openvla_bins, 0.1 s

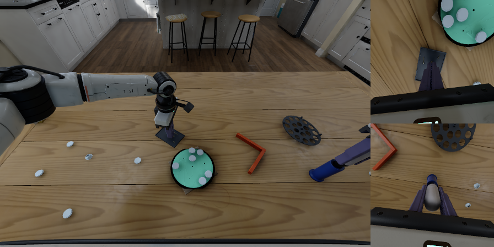R 497 110 430, 0 64 77, 100 -1 0, 33. L -65 48 627, 0 64 77, -24 74 -62, 2. Base. Head 0 50. Camera 539, 0 -64 -77

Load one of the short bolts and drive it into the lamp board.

128 117 115 128 128 128 0 127 121 120 128 128 128 1 128 128 128 128 128
